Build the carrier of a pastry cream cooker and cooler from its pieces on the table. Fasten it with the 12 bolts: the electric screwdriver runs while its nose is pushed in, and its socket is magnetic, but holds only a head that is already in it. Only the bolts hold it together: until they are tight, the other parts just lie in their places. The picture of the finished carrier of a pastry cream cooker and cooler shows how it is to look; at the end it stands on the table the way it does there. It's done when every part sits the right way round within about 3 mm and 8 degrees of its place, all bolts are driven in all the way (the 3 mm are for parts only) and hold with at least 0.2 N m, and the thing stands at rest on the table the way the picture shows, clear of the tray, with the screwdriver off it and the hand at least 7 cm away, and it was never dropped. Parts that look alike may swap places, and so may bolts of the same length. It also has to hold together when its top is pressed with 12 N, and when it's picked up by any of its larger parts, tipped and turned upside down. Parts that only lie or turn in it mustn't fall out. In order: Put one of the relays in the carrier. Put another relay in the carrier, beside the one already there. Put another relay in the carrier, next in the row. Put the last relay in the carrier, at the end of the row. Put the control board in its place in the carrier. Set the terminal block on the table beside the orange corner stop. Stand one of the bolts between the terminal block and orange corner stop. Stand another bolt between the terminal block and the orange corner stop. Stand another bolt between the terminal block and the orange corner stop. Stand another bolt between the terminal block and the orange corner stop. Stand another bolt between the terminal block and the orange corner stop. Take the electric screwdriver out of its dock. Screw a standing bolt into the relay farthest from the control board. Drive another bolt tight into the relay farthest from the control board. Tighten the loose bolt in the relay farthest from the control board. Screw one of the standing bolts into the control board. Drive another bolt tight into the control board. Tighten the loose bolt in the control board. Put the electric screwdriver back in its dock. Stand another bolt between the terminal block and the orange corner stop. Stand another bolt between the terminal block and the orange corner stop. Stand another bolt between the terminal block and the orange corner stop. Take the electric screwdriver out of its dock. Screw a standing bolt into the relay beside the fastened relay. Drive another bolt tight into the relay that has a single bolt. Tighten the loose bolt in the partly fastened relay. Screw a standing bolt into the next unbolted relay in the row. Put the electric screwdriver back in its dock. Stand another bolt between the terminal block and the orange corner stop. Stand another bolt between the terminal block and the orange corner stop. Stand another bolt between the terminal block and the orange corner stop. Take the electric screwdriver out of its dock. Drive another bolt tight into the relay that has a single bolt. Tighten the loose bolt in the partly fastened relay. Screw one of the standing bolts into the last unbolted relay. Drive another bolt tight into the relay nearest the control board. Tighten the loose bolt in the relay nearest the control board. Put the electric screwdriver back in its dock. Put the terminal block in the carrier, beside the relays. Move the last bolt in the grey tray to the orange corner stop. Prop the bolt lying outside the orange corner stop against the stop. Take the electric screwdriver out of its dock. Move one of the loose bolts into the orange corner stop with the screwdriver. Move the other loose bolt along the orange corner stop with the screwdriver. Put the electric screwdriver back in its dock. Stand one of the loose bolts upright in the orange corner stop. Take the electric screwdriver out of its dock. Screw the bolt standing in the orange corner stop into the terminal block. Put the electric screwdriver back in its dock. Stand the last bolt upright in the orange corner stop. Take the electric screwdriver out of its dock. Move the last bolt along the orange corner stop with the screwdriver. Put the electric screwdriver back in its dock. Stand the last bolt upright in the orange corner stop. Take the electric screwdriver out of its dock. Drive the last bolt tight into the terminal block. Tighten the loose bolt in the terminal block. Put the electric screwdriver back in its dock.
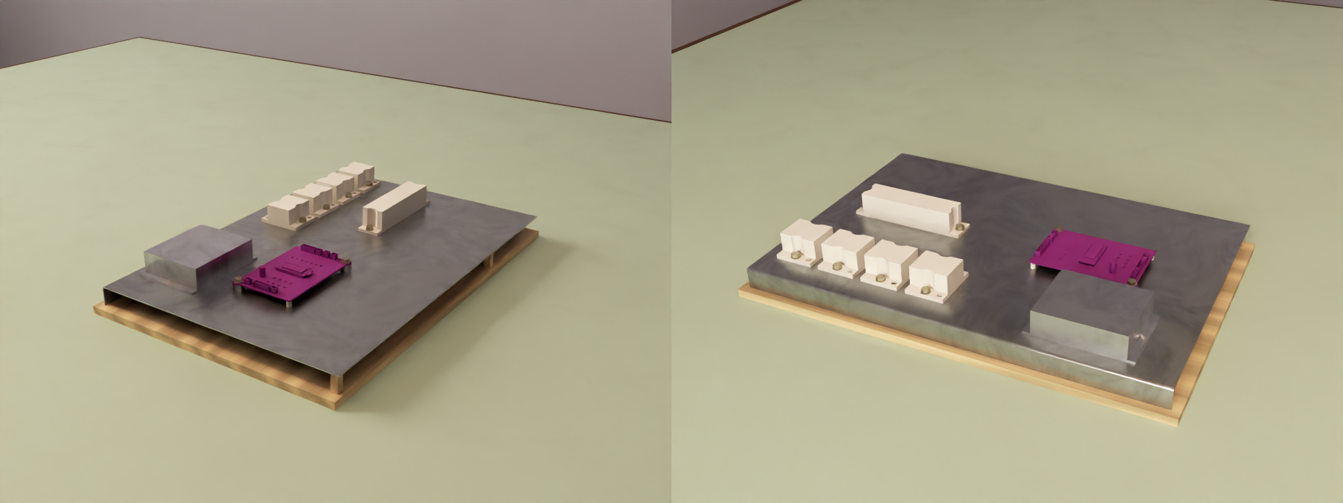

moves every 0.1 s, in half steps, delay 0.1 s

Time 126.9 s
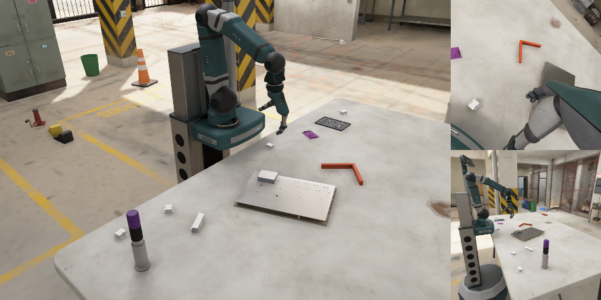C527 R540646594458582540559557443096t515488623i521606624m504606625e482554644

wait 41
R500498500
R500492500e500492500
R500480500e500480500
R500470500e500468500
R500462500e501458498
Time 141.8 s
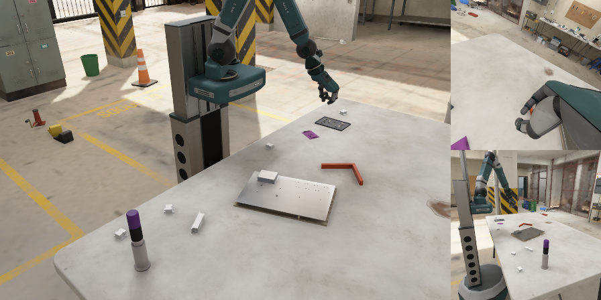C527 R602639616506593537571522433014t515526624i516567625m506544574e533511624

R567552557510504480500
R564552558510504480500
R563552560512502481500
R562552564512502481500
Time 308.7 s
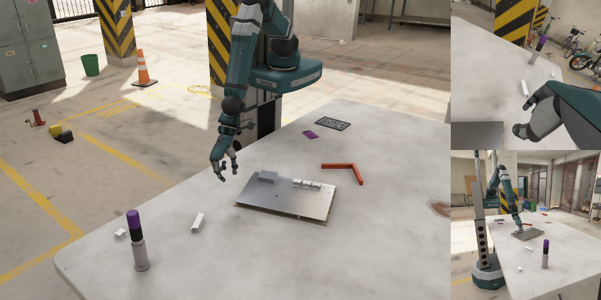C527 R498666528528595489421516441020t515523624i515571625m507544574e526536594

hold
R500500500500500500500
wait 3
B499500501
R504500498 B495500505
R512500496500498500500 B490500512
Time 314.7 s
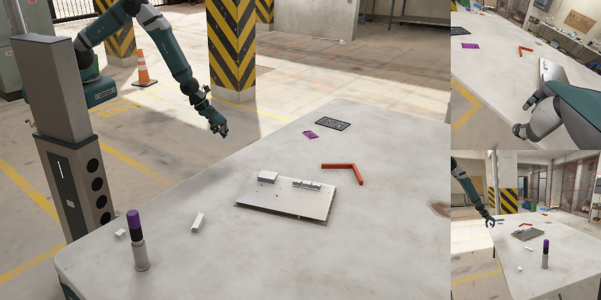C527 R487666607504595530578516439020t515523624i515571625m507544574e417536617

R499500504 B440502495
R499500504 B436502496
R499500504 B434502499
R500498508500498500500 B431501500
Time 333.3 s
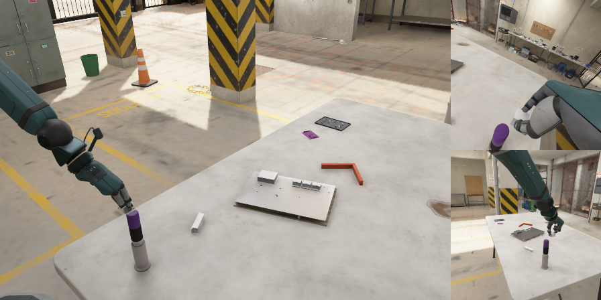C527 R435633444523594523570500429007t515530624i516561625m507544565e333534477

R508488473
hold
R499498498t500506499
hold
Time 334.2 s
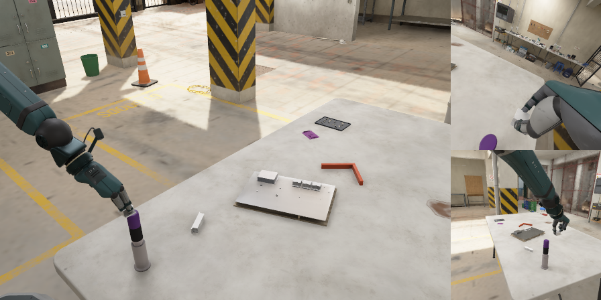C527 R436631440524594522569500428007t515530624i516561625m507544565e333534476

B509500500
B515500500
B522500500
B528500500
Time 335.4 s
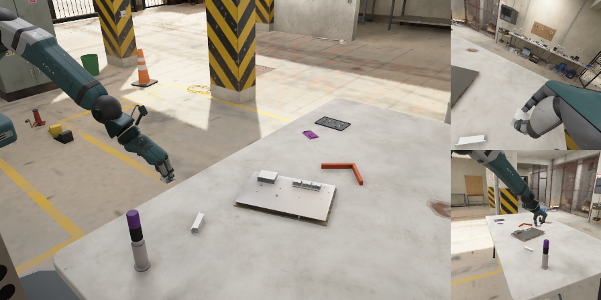C527 R458631478524594523569500428007t515530624i516561625m507544565e353534511

Rt501507498 B567500499
B570500499
B572500500
B572500500
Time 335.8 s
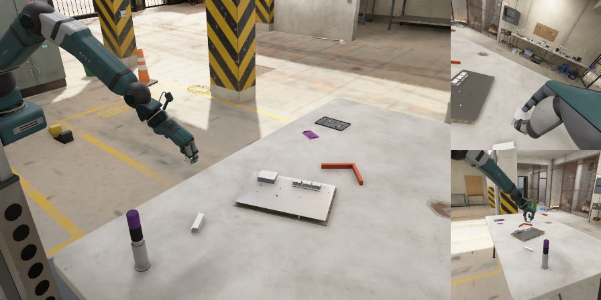C527 R473631504524594523569500427007t515531624i515561625m507544565e368534536

B572500500
B573500500
B572500500
B571500500
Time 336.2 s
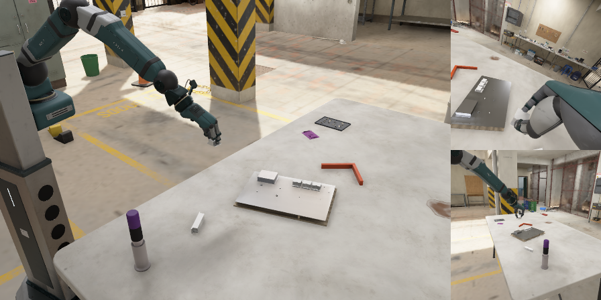C527 R491631535524594522569500427007t515531624i515561625m507544565e388534570

B570500500
B567500500
B564500500
B561500500
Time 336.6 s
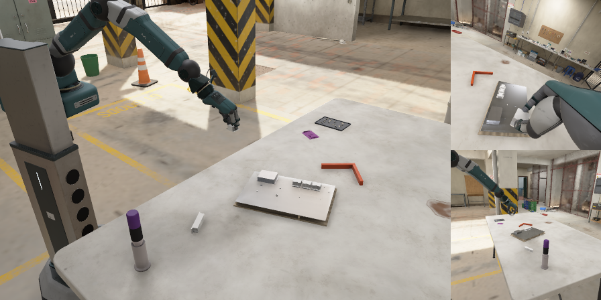C527 R506631560524594522569500427007t515531624i515561625m507544565e403534596

B557500500
B553500500
B549500500
B544500500
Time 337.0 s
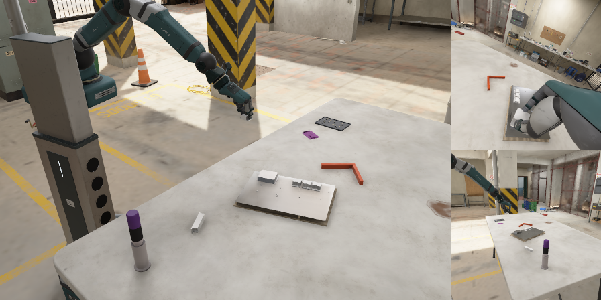C527 R517631579524594522569500427007t515531624i515561625m507544565e413534612

B538500500
B533500500
B527500500
B521500499
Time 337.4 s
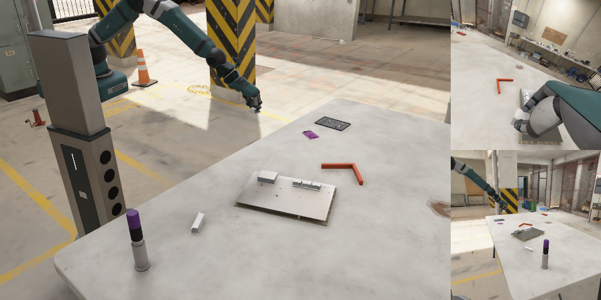C527 R526631594524594522569500427007t515531624i515561625m507544565e423534629

B514500500
B508500500
B503500499
R497500495 B504500496
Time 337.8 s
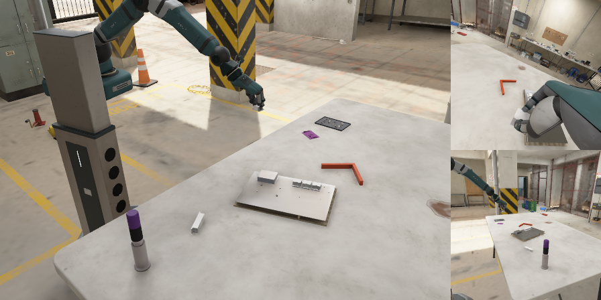C527 R528631597524594522569500427007t515531624i515561625m507544565e425534632

R497500489500502500500 B508500492
R496500484500504500500 B513500486
R493500479500504500500 B518499481
R488500474500504500500 B524499475
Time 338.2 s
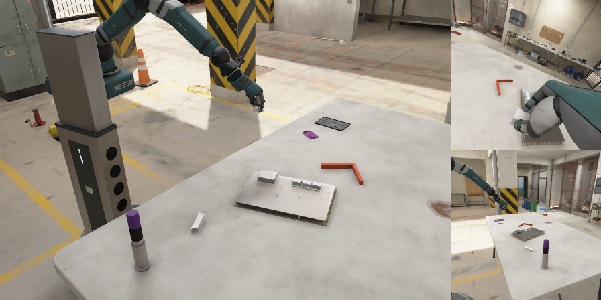C527 R527631591526594521564500423007t515531624i515561625m507544565e427534633

R490500475500504500500 B529499472
R491500477500504500500 B533499468
R490500478500504500500t500506499 B537499463
R488500477500504500500 B541498458
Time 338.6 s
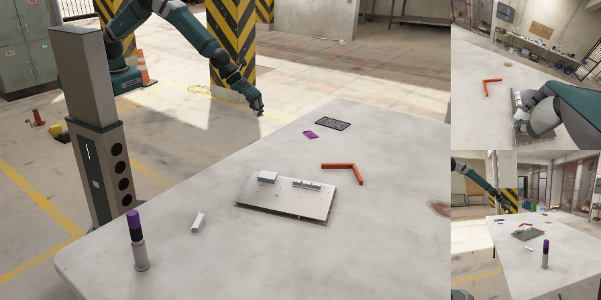C527 R526631581528594518554500416007t515531624i515561625m507544565e432535636

R485500478500504500500 B545498453
R485500476500504500500 B550497450
R489500483500504500500 B553497447
R488500486 B557497444
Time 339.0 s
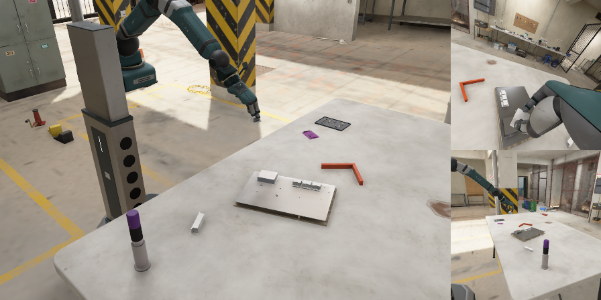C527 R523631570531594513539500408007t515530624i516561625m507544565e438535639

R488500486498502500500 B560497441
R487500487498504500500 B563496436
R485500485500504500500 B565496433
R486500488 B567496433
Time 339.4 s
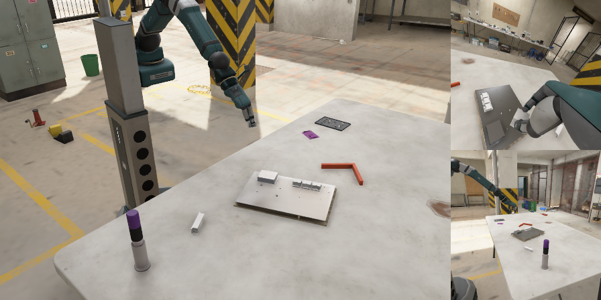C527 R518631559533594505519499402007t515530624i516561625m507544565e449535644

R491500494500502500500 B569495431
R490500494500502500500 B571495428
R489500493500502500500 B573495427
R494502496 B573495427
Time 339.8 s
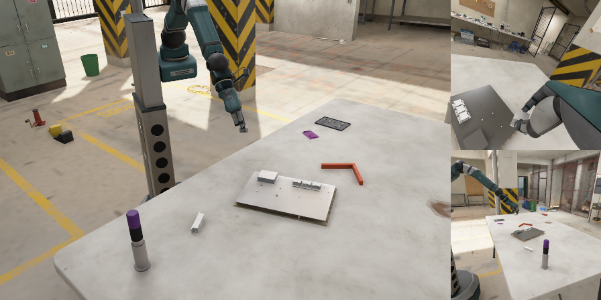C527 R511631548533594497493499400007t515531624i516561625m507544565e467535648

R491500495500502500500 B574494425
R494500497 B574494425
R499500498 B574494427
B574494427
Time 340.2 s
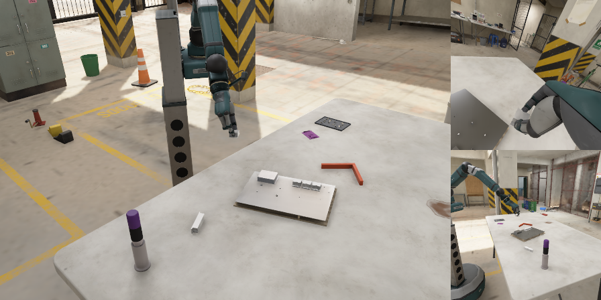C527 R502631540531594489469499405007t515531624i516561625m507544565e484535648

R504500499 B573494428
R503500500 B572495429
R506502500500498500500 B570495431
R506500500i501494499 B569495431
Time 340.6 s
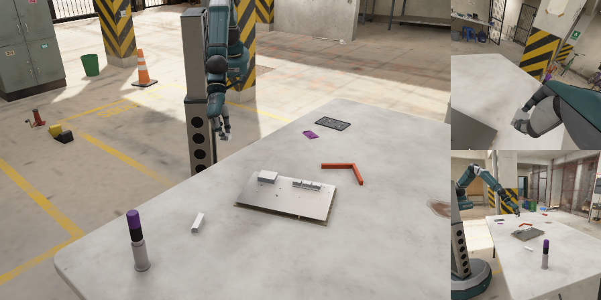C527 R495631536528594482449499414007t515531624i516561625m507544565e501535645

R504500498 B567495433
R510500497 B564495436
R512502496500498500500t501506498 B561496440
R516500496500496500500 B558496445
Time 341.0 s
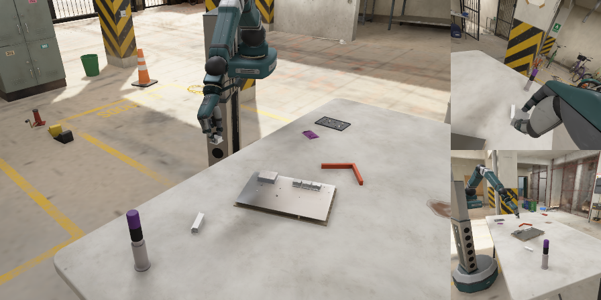C527 R488631532525594478435499424007t515531624i516561626m507544565e511535640

R521500495 B555497448
R519500493500496500500 B552497451
R518500492 B549497454
R517500494500498500500 B544498459
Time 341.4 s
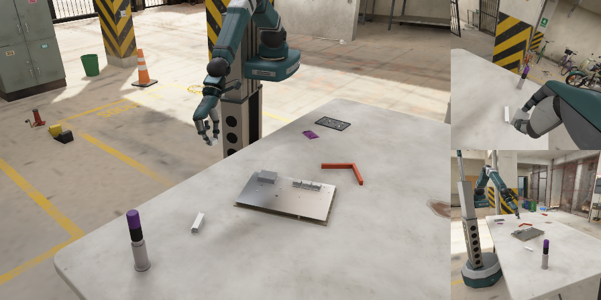C527 R484631529521594474424499434007t515531624i516561626m507544565e524535632

R520500492500496500500 B540498465
R521500492500496500500 B536499468
R523500491500496500500 B531499472
R523498489500496500500 B526499477
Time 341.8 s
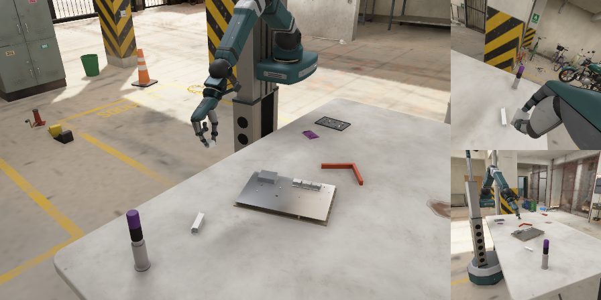C527 R484631526518594473418499442007t515531624i516561626m507544565e534535623

R520498490500496500500 B522499481
R525500488500496500500 B517500487
R524500488500496500500 B513500491
R522500489500496500500 B507500494
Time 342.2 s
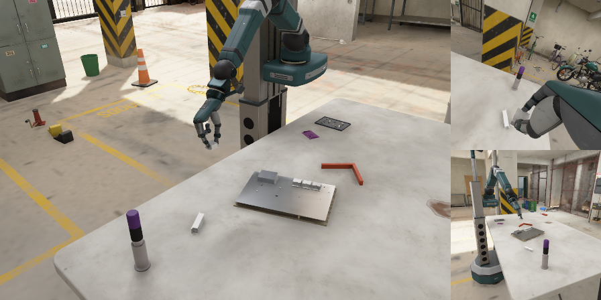C527 R487631522518594472417499444006t515531624i516561626m507544565e539534618

R517500493
R515500494500498500500
R511498496500498500500
hold
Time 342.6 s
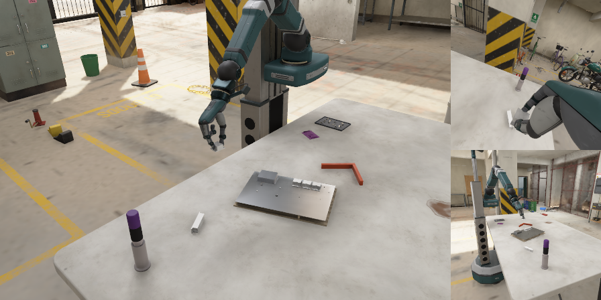C527 R490631521518594472418499442006t515531624i516561626m507544565e540534617

R504500499
hold
R502500498
hold
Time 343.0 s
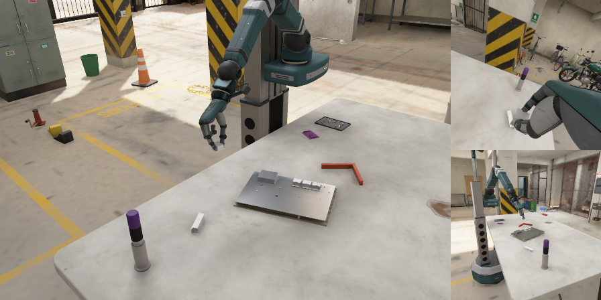C527 R490631520519594472418499442006t515531624i516561626m507544565e540534617

R502500498
hold
R500500500
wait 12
Ri501493498
hold
hold
hold
R508504501500498500500
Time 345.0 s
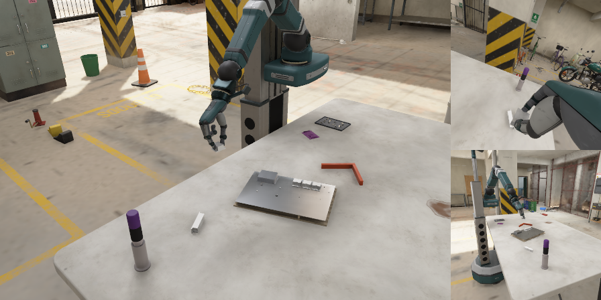C527 R490631520519594472418499442007t515531624i516561626m507544565e540534617

R528512500500496500500
R553524498500492500500
R575534499498490500500
R587540499498488500500
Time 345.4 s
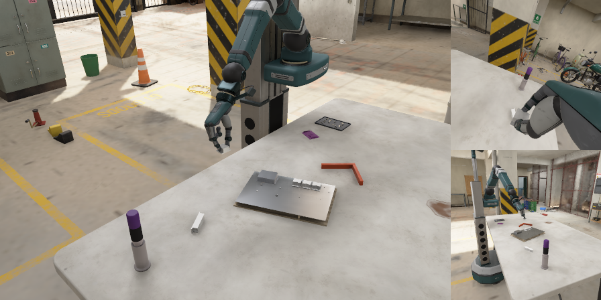C527 R498635520520594473421499439007t515531624i516561626m507544565e544534616

R591540499500488500500
R591540501500488498500
R590538503498488500500
R590540507498486500500
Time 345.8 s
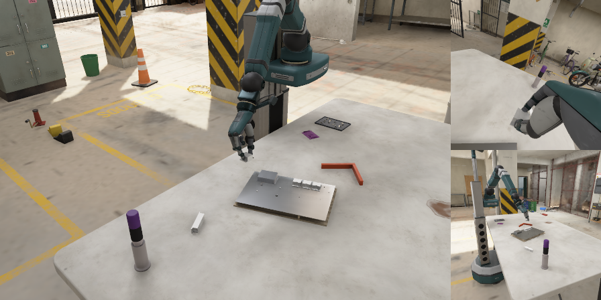C527 R515643520522594474426499433006t515531624i516561626m507544565e548533614

R590540509500486500500
R590542509500486498500
R590544509500486498500
R589544511498486500500
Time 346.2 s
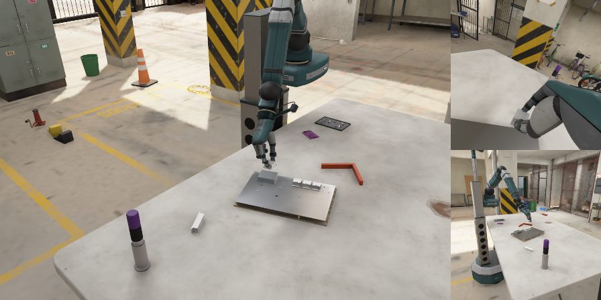C527 R537653523525594476434499425006t515531624i516560626m507544565e556535609

R591544515498486500500
R590544517500486498500
R586542519500486498500
R586542521498486500500
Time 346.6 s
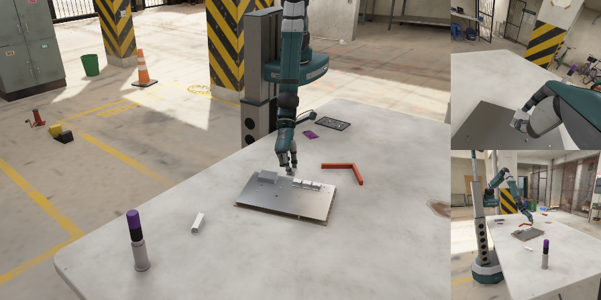C527 R556663526528594478443498418006t515531624i516560626m507544565e564539605

R586542523498484500500
R585544525500484498500
R583544524498486498500
R573544523498488498500
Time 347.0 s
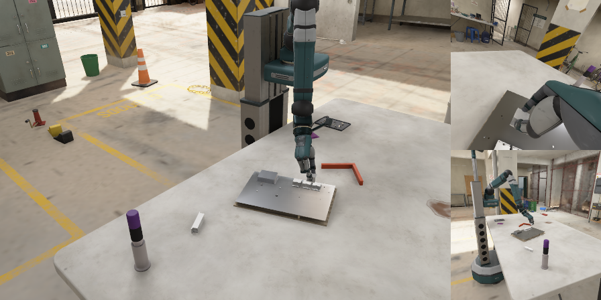C527 R573672531530593481452498412006t515531624i516560626m507544565e572544601

R554542518500490498500
R535538511500494500500
R517530507
R506522503t501505499
